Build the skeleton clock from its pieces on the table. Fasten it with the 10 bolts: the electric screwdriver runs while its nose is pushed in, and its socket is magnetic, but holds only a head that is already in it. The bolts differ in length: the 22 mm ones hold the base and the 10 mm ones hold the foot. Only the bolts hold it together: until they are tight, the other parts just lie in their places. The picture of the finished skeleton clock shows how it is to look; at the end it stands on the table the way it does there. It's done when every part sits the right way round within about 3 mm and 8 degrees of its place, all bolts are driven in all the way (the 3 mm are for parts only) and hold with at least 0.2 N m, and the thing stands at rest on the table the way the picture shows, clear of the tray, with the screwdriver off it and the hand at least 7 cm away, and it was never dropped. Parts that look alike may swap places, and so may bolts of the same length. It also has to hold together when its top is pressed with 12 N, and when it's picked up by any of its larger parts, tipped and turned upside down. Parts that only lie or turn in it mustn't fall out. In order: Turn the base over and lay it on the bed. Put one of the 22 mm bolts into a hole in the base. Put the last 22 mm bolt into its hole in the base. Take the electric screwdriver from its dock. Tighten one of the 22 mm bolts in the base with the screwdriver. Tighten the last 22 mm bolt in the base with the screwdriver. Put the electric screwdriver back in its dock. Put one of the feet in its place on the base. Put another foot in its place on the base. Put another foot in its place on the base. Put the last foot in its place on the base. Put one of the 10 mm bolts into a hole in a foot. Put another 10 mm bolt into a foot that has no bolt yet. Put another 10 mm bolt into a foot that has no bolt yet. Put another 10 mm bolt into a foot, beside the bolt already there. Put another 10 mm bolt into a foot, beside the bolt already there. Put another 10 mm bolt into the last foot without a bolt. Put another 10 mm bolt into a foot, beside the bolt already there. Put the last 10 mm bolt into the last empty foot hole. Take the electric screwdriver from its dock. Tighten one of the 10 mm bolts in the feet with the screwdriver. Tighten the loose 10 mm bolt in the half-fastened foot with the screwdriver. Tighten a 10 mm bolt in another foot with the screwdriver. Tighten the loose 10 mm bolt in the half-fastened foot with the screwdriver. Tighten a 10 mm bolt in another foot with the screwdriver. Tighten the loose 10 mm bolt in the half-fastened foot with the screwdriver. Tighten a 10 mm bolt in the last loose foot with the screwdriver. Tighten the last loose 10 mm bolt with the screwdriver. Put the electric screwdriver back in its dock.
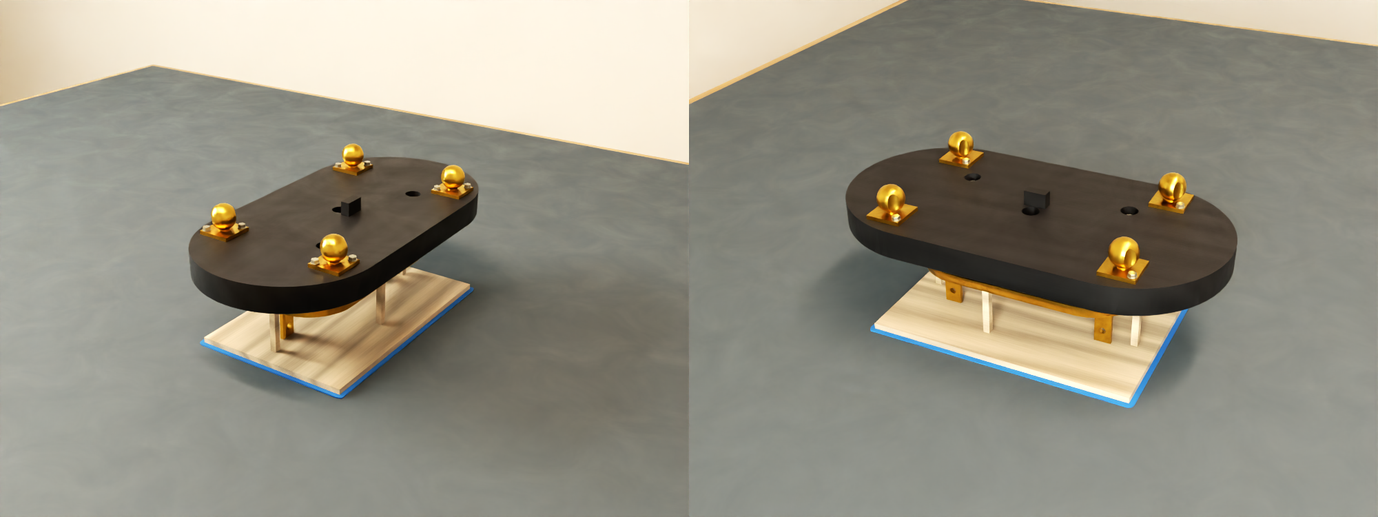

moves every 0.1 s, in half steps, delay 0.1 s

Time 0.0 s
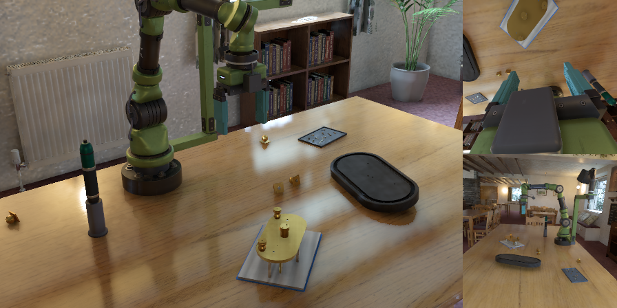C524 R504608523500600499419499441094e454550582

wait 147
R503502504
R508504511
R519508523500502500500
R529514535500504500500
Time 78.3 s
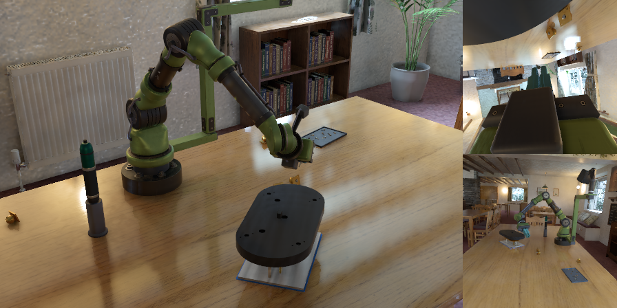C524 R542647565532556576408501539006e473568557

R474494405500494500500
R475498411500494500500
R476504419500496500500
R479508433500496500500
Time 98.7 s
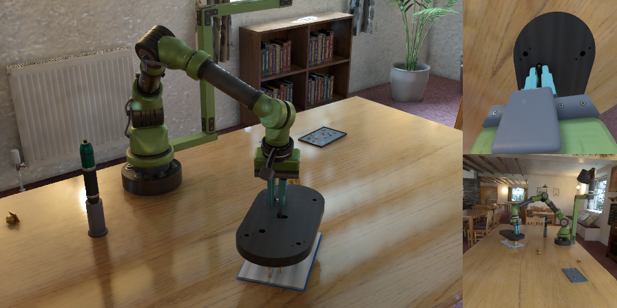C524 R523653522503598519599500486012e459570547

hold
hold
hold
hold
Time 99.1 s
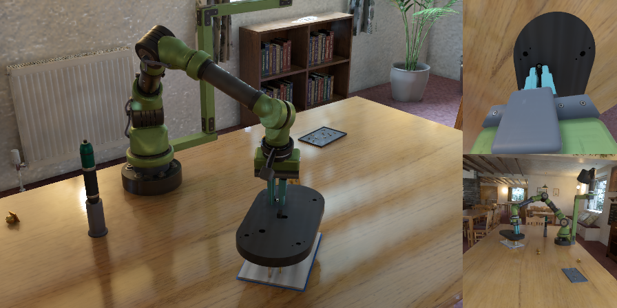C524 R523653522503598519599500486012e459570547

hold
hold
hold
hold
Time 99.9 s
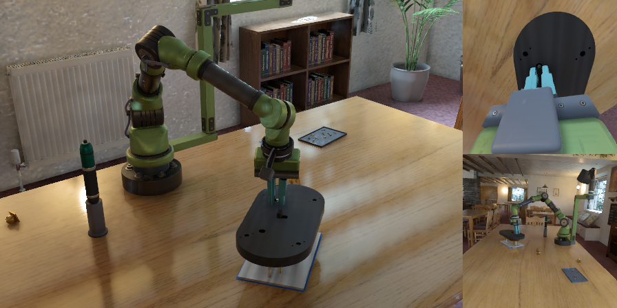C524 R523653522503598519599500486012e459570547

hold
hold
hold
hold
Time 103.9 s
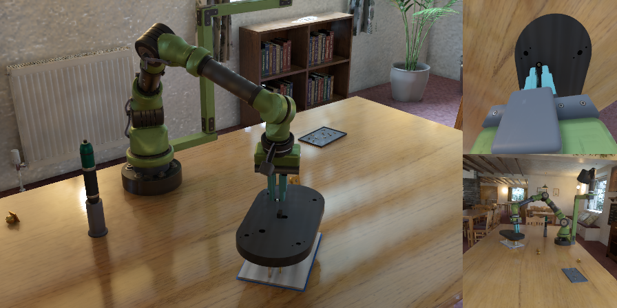C524 R524650522503598518599500484012e458569548

R517484544492526502500
R524488561489536504500
R529494578485544507500
R533500587483548509500
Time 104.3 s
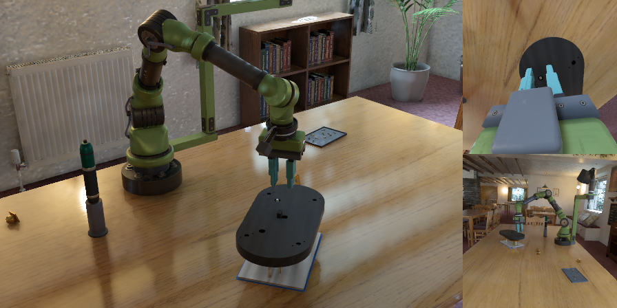C524 R528647533504599510593500463030e459563556

R534502591484552511500
R532502592484554513500
R532504594484554513500
R534506593487554515500
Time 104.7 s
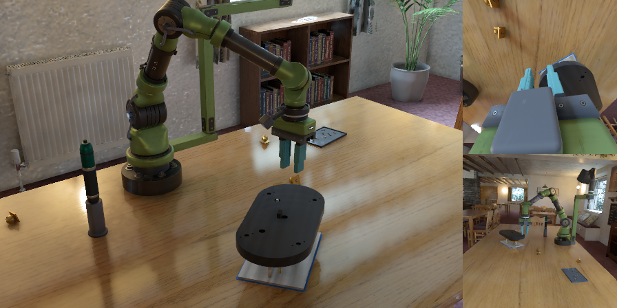C524 R535648553497600497571500430030e466558568

R534508591489554516500
R534510593489554518500
R535512597492556520500
R535512599494556520500e574546523
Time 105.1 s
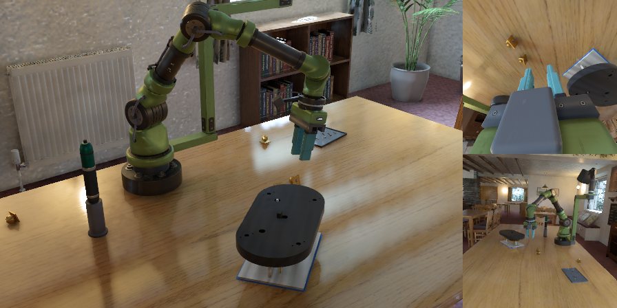C524 R543649574482598492537500407030e480562575

R537512595496556519500
R537514595498556521500
R535516597502554520500
R535516597504554520500
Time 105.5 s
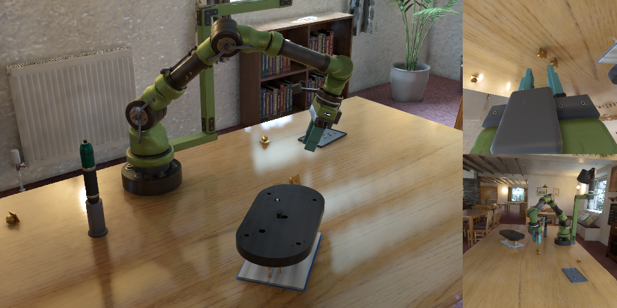C524 R551652596465594501495499400030e496573582

R535516597506556521500
R535516597508556521500
R537514595510556519500
R537514597511556516500
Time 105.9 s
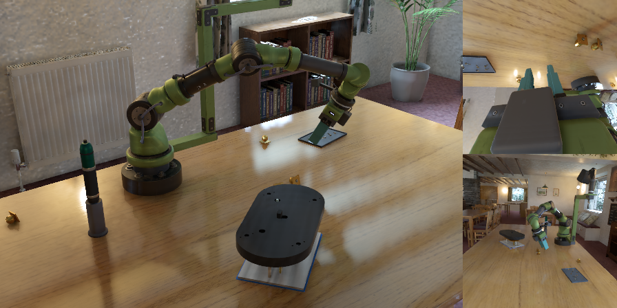C524 R559656617456587522454500411030e508588590

R535518599515556515500
R537520599517556513500
R539520596516556511500
R539520596518556511500
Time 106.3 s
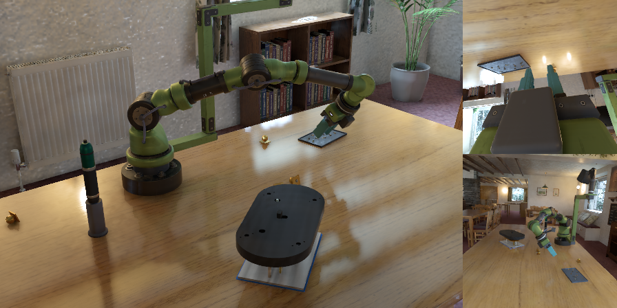C524 R566660639461578549421500438030e514599594

R541524598520558508500
R541528598522558506500
R538526592521556502500
R536524583518552501500
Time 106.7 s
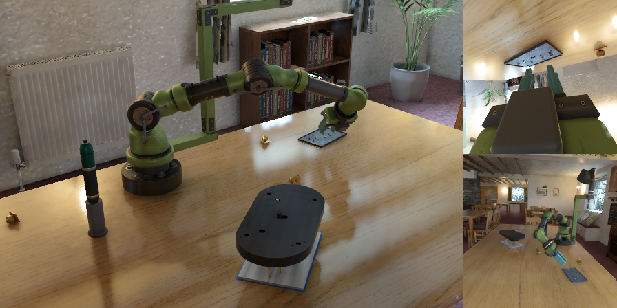C524 R574666661482567572403500476030e515602596

R532518569516544501500
R522514553514536499500e502506489
R515510536510524498500
R512506518506514497500
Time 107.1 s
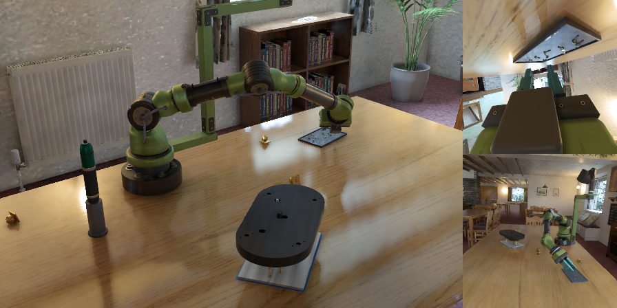C524 R580670675504558582400499505030e515603596

R505502507502508498500
hold
hold
R500500500
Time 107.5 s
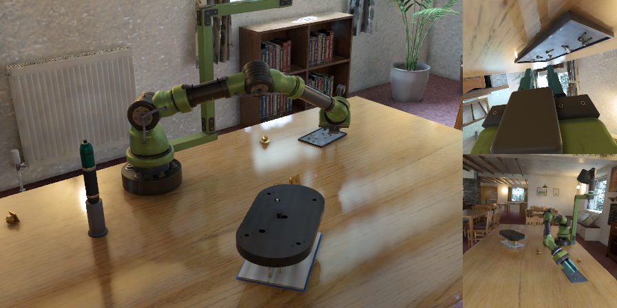C524 R581670677508556582401500510030e515604595

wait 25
R500500500500500500481
hold
hold
hold
hold
hold
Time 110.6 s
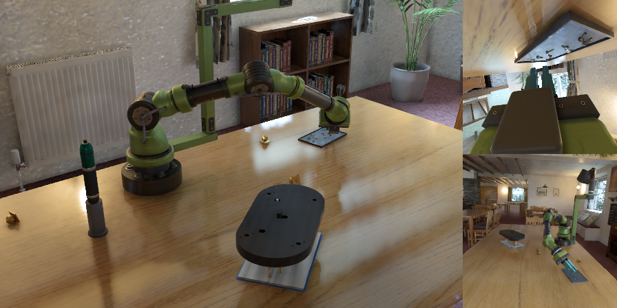C524 R581670677508556582401500510011e515604595

R500502500500498500500
R498506500
R498512502500498500500
R498518502500496500500
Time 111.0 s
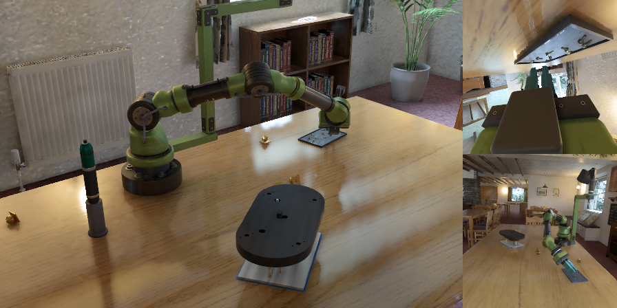C524 R581671677507556582400500509011e516604595

R498518500
R500516500500498500500
R500510500
R500508500
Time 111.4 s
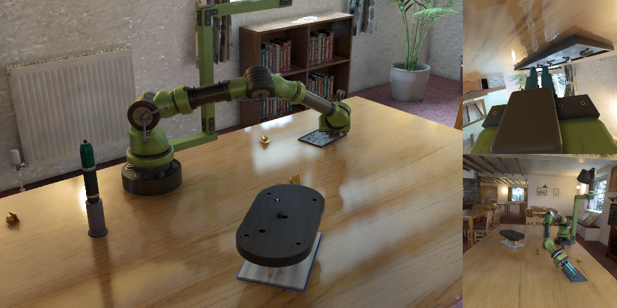C524 R580675677506556582400500507011e516607596

hold
hold
R500500500500500500489
hold
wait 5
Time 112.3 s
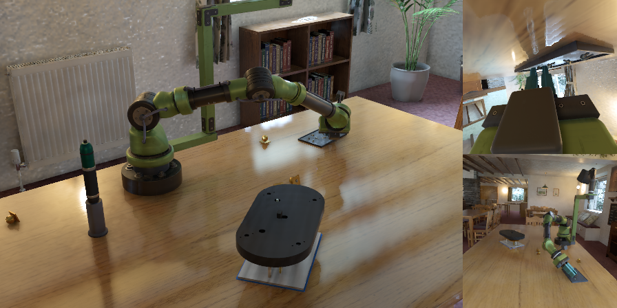C524 R580675677506556582400500507011e517608596

hold
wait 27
R500498500
R498496500
R498490500500498498500
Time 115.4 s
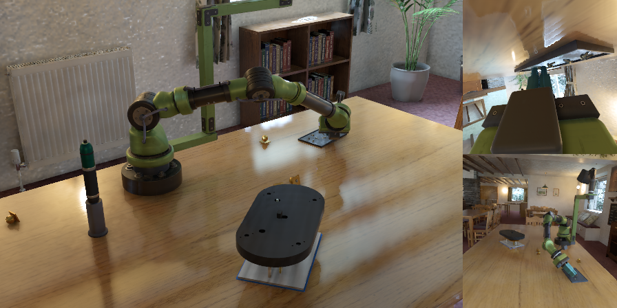C524 R580675677506556582400500507006e517608596

R499484496497496496500
R496476489495492493500
R490470480492486489500
R485464464489476484500
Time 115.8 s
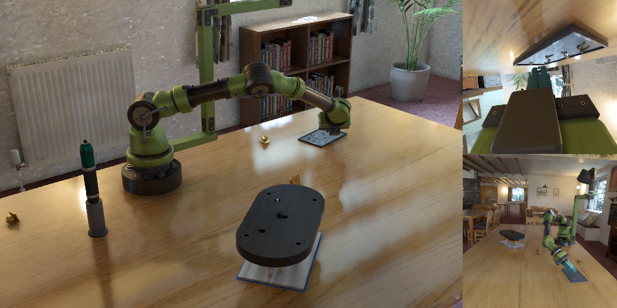C524 R580671676504558581400505502006e516605595

R482458450483466477500
R478460437481460473500
R474464428478456472500
R470468420476452472500
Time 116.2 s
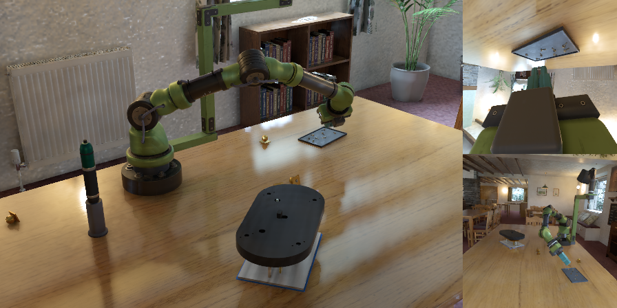C524 R575663664496568573405521475006e512595592

R469472414477450474500
R469478410477448478500
R470480408476446480500
R471484402476446482500
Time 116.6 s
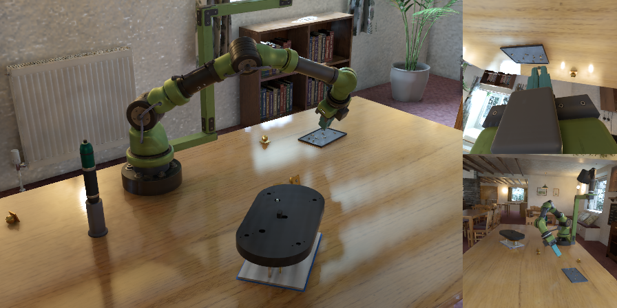C524 R569657645486582556427530438006e507587588

R472490395477446486500
R471492392476446490500
R471490390476448492500
R471490392477448494500
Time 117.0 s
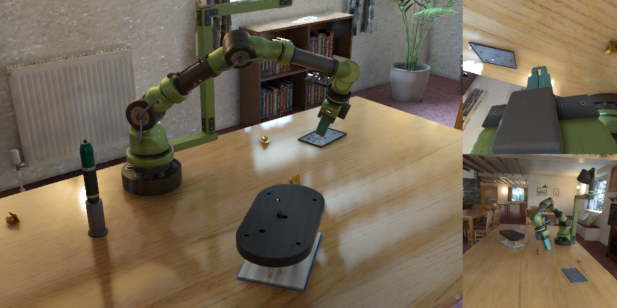C524 R562654621477592532461522411006e503581585

R471490392477448498500
R471488392478450504500
R471488390479452506500
R466486388479452508500
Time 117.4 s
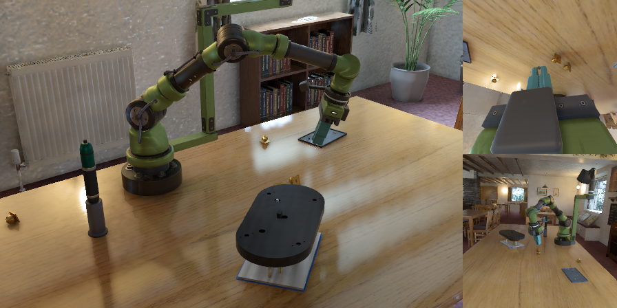C524 R556651598470595507497506400006e500577583

R464484389480454512500
R463482391481456516500
R461484393479456518500
R461484393480458522500e486488490
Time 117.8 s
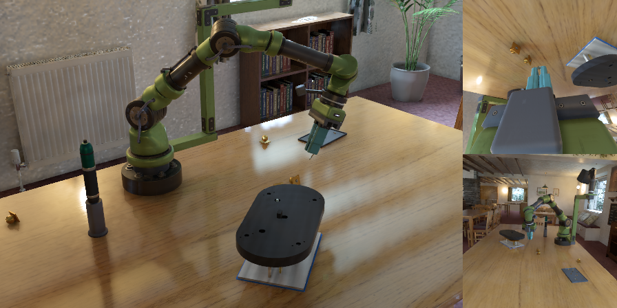C524 R548648573463591481531493405006e496573581

R459484392481460526500
R459488394481462528500
R458492398481462530500
R459498404482466532500
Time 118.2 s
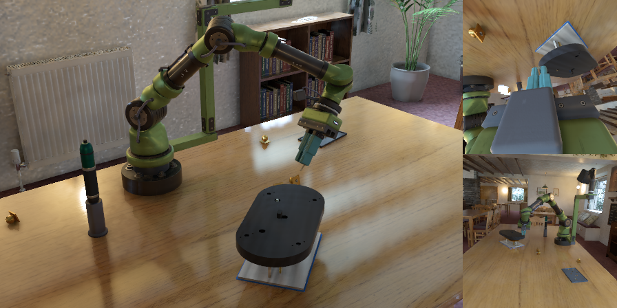C524 R539644550456578456559489420006e493571579

R462504409484470532500
R467510423485476529500
R473516442488482525500
R481520463493488518500
